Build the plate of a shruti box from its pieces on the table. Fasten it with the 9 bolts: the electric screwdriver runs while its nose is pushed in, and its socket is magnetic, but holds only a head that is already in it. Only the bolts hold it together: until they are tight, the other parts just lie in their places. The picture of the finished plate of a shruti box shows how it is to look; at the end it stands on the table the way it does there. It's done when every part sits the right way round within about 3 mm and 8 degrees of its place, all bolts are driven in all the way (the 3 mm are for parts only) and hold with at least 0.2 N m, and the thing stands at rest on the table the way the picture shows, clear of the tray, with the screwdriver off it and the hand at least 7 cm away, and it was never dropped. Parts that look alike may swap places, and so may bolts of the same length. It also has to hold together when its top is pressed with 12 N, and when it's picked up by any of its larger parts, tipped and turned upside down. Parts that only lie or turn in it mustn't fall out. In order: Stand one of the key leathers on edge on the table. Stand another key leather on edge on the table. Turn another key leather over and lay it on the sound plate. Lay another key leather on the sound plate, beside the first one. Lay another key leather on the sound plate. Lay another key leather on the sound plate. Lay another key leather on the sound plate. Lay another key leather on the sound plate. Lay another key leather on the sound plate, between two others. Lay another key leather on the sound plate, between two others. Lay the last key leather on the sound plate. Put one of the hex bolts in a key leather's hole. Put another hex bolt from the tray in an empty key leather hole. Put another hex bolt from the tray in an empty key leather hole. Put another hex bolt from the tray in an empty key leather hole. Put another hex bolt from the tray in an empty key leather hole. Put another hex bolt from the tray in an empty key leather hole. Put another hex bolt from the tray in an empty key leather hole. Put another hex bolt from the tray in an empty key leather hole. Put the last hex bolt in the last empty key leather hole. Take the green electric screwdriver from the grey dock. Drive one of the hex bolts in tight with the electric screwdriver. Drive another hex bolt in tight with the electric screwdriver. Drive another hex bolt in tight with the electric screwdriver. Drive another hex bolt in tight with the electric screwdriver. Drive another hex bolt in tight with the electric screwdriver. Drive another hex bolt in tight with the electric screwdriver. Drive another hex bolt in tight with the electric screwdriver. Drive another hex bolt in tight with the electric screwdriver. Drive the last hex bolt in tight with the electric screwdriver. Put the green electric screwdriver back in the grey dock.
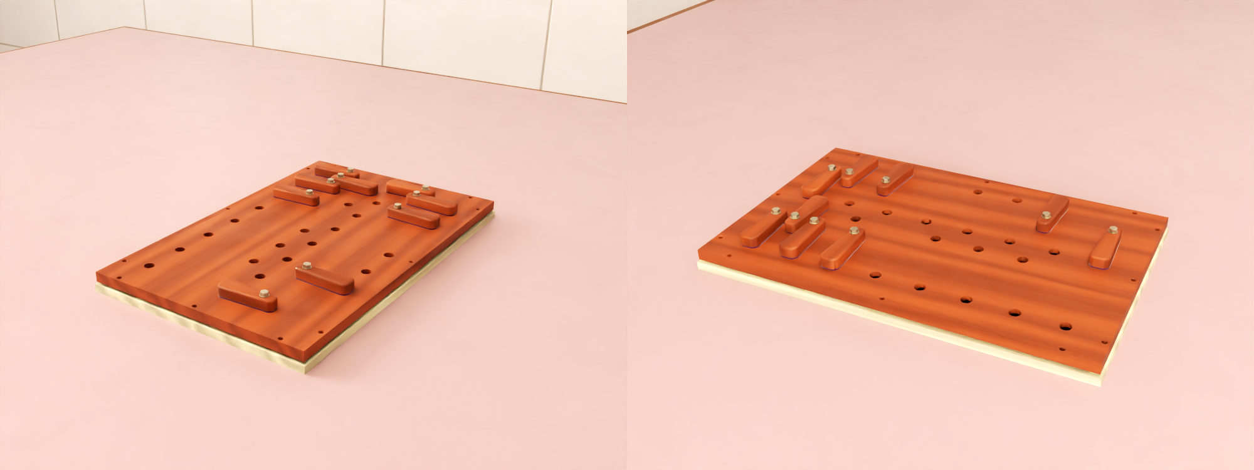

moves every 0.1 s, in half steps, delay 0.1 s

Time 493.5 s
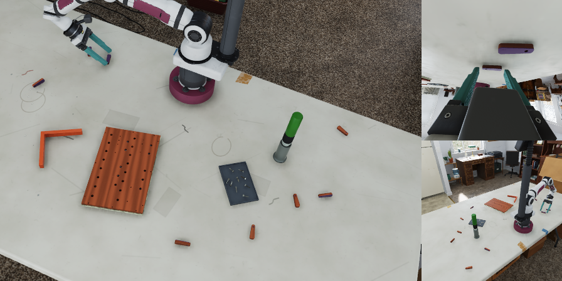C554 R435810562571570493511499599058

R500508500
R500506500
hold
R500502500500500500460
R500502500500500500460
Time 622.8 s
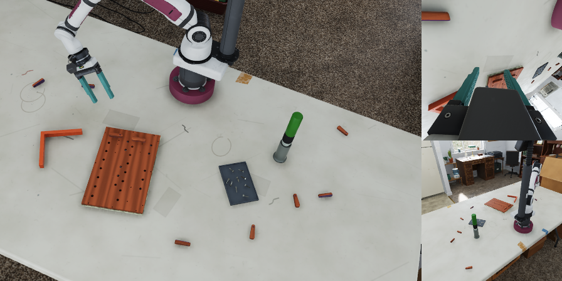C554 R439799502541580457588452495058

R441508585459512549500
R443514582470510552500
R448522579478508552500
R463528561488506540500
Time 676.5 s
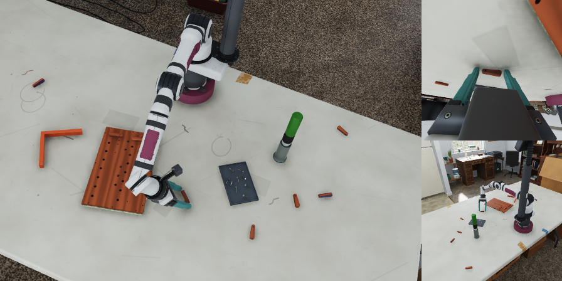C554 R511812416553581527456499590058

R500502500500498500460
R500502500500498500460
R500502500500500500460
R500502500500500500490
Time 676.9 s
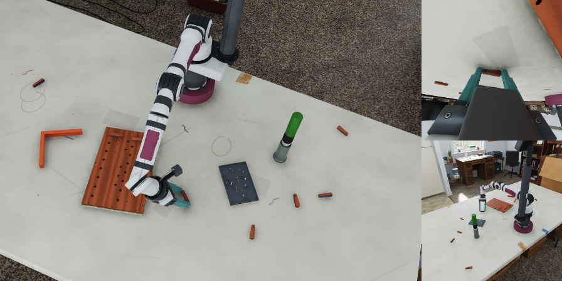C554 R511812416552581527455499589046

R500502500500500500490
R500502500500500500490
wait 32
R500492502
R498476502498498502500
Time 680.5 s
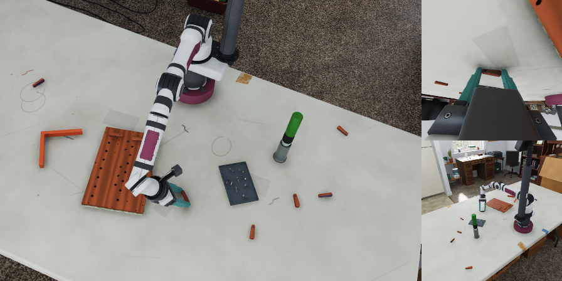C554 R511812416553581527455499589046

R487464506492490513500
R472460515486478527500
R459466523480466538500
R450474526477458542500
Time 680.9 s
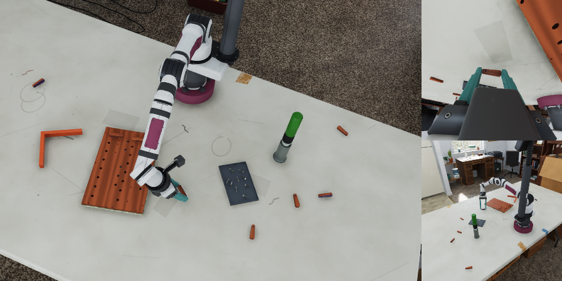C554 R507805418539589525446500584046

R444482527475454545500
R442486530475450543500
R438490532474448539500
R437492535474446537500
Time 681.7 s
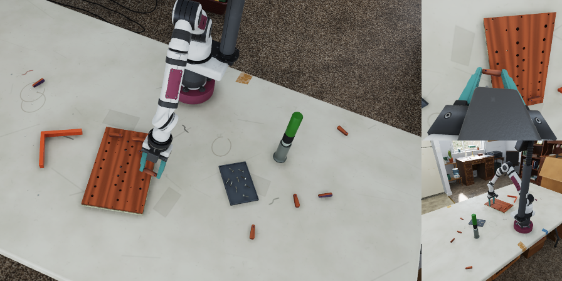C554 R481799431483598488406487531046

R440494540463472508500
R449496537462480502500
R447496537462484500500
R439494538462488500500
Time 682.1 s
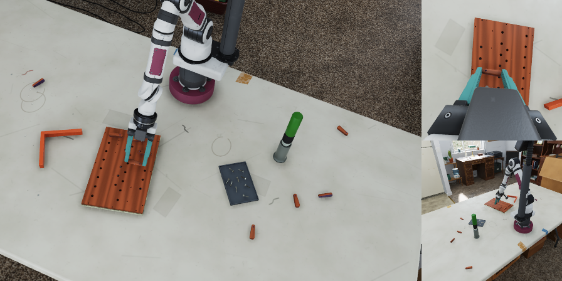C554 R470799438484591462402489516046

R438498543462490500500
R438502543459492499500
R442508542457494497500
R446516539459496495500
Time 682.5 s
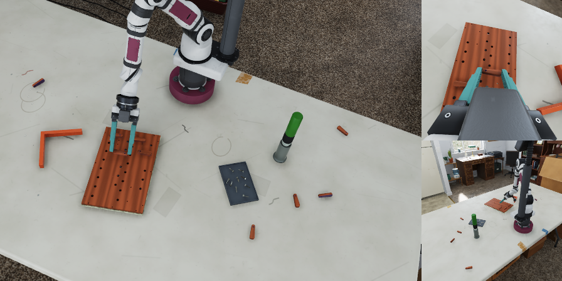C554 R458798446489576436401494510046

R460522531467498495500
R477526520481500497500
R489520510
R496508503498500500500
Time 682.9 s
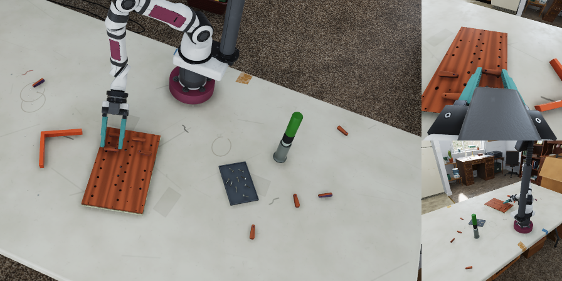C554 R450802453493560420400500509046

hold
hold
hold
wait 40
R500504500
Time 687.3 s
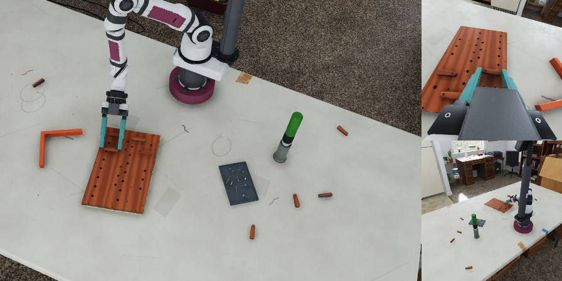C554 R449803453493559420400500509046

R498508500
R498510500500502498500
R498510500
R500508498500500500500
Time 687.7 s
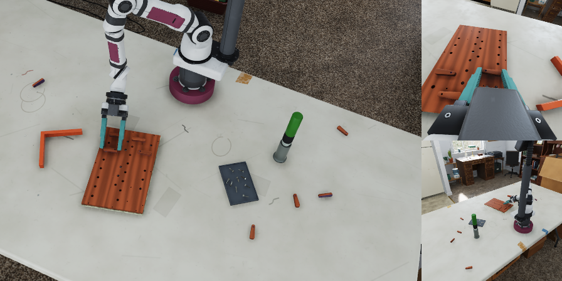C554 R449805453493559419400501509046

R500506500
R500504500
hold
R500502500
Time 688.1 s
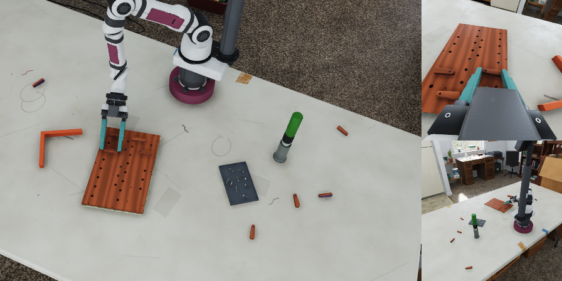C554 R449806453493559419400501509046

R500502500
R500502500500500500514
R500502500500500500508
hold
hold
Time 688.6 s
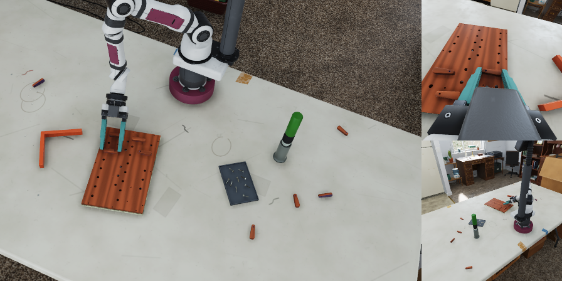C554 R449807453493559419400501509053

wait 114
R500496500
R500484500
R503474495501498504500
R515470479505486515500
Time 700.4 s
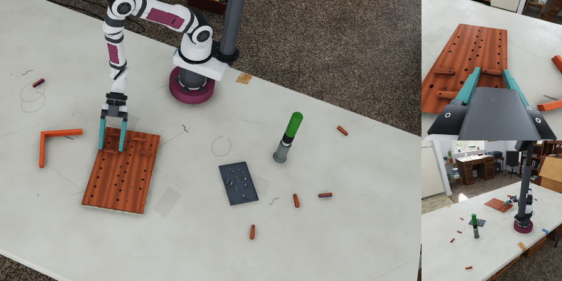C554 R449805453493559419400501509054

R526474461510474527500
R540480445514464536500
R549484437515458542500
R558488434515452544500
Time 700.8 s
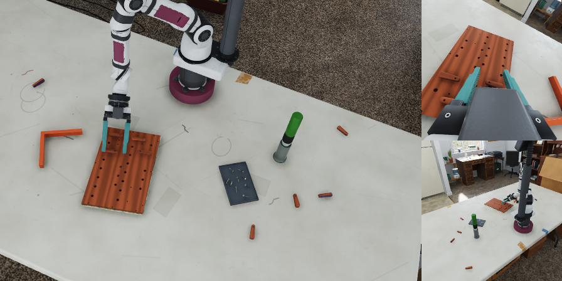C554 R454800446495563423402483492054

R564492433515450544474
R570496434515450544500
R575498435513450544500
R577500437513448542500
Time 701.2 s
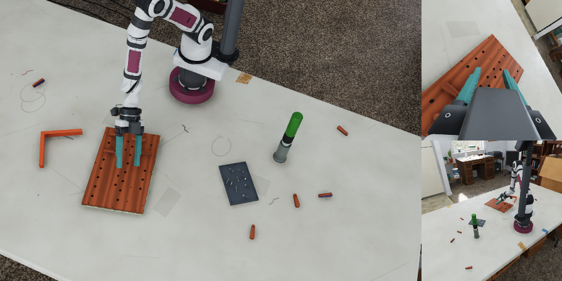C554 R467798431499571430421457457044

R581500438513446540500
R588500441511446541500
R593500446511446541500
R595500450510446539500
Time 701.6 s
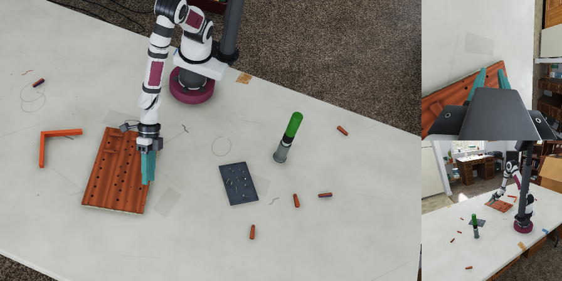C554 R485798418502578437459443429028

R598500456510444537500
R603502459510444537500
R605502463510444537500
R606502468512448535500
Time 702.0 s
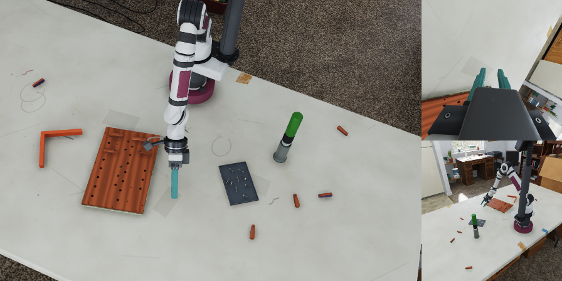C554 R506798409502583444507444417028

R605504475514452534500
R604504481513454532500
R607504485511452529500
R608504490510452523500
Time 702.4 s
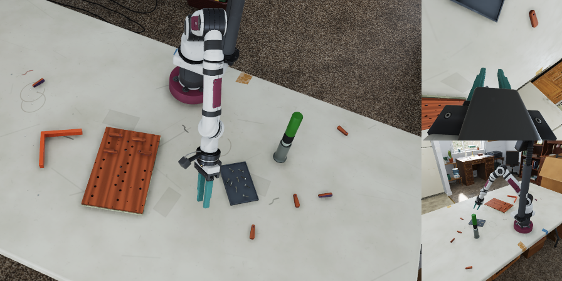C554 R526799403499588452544457421028

R609506494507452521500
R607504499507454519500
R608504503509456517500
R608504507509456515500
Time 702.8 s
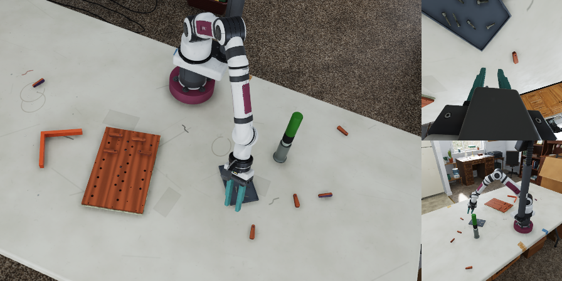C554 R551800402498591458578475442028

R605504509509456515500
R604506513508458513500
R604506519508458511500
R603508524510458511500
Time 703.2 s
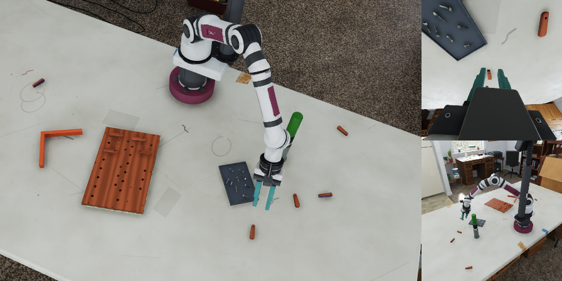C554 R574800405499593463594489468028

R602510526510460509500
R594514527509462507500
R583518527509466505500
R558522521507476503500
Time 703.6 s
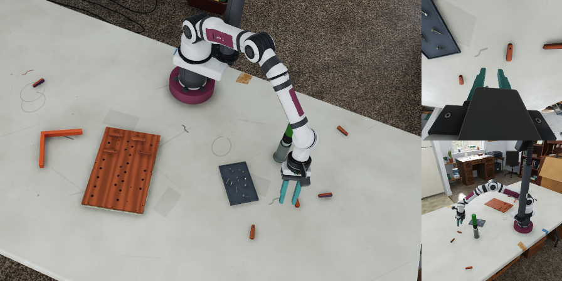C554 R595802411501595470600498497028

R534522513504486499500
R517514503
R506506499500498498500
hold
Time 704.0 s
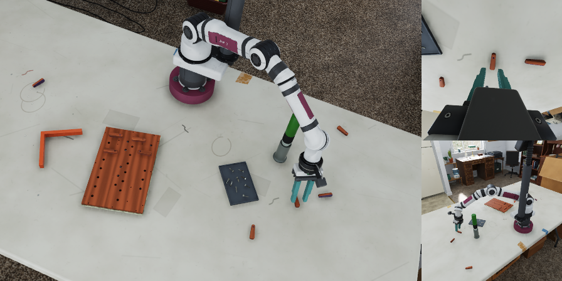C554 R603806414503596474600500509028

R498500498500500500500
hold
R500500500
hold
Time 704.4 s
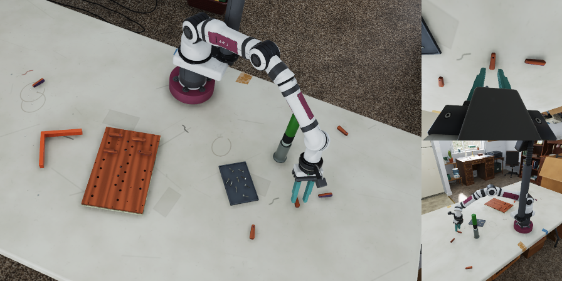C554 R604806414503596474600500509028

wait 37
R500502500
R500508500
R500516500
R500518500
R500518500
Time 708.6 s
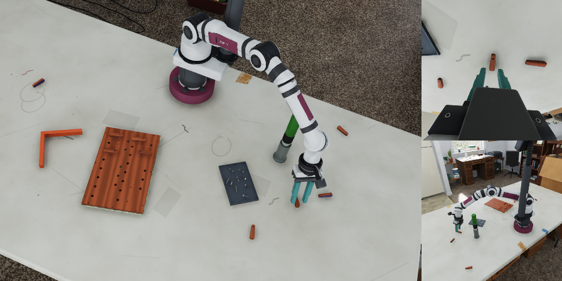C554 R604808414503596474600500509028

R500514500
R500512500
R500508500
R500506500
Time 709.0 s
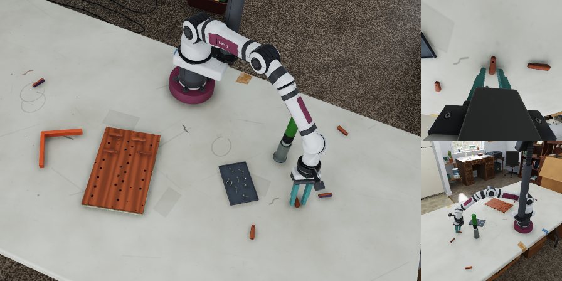C554 R604811414503596474600500509028

hold
hold
R500500500500500500473
hold
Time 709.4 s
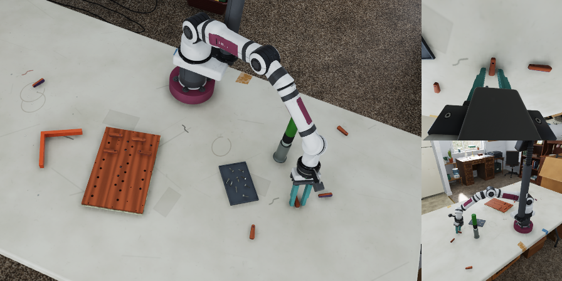C554 R604812414503596474600500509028

hold
hold
hold
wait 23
R500490500
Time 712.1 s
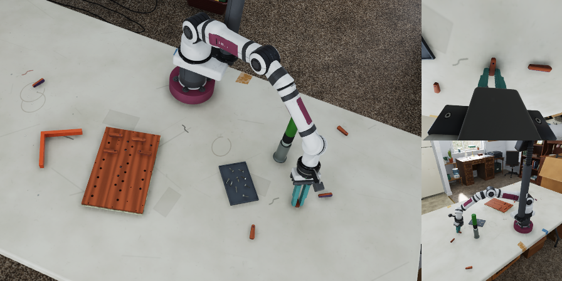C554 R604812414503596474600500509013

R498478500
R481468495502506500500
R456464491504516499500
R429468487506526497500
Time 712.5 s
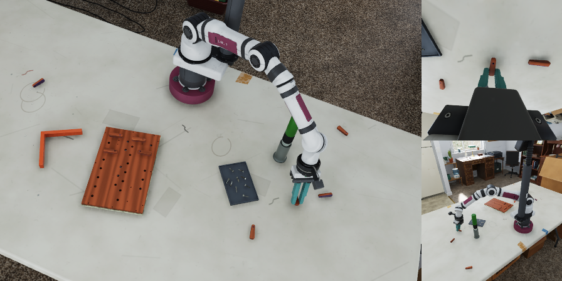C554 R602808413503596474600499508013

R408476485506534499500
R398484482506536499500
R394486483506538499500
R392490485506538501500
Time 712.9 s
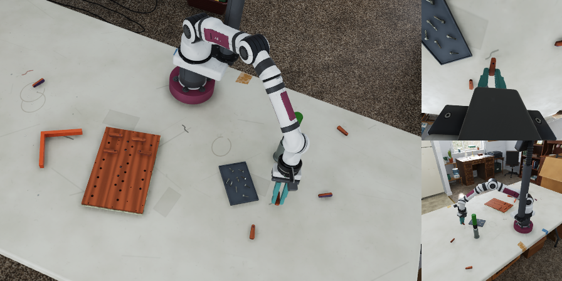C554 R582802410499597477598496482013

R391494487506538501500
R391496489504540501500
R393496491504540501500
R391496491505540503500
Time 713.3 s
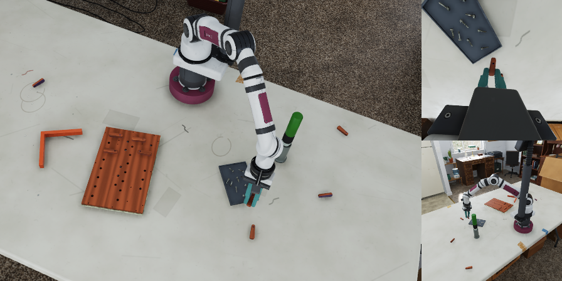C554 R559801407495598482589497455013

R392498493505538503500
R392498493502538502500
R392496493502538502500
R390496496503540504500
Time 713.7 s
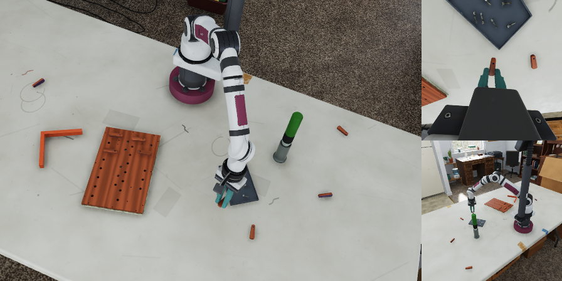C554 R540800405491599486576498435013

R391496500503540506500
R389498502501538506500
R389498502501540506500
R389498504501540506500
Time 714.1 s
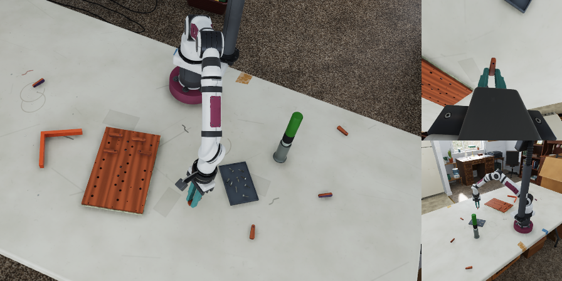C554 R514800405485599491552500415013

R391498506499538506500
R392500508499538506500
R392500508499540506500
R392504510499540508500
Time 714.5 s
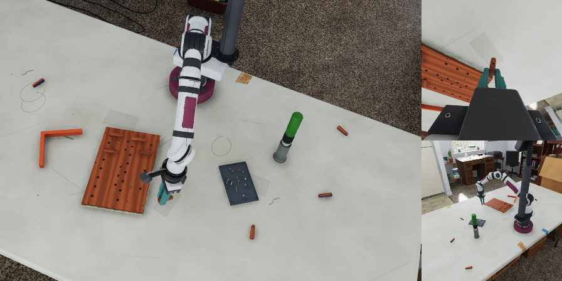C554 R491799406481598496526501404013

R390506512497540509500
R397512513497538509500
R405518514497534509500
R427522510497526507500
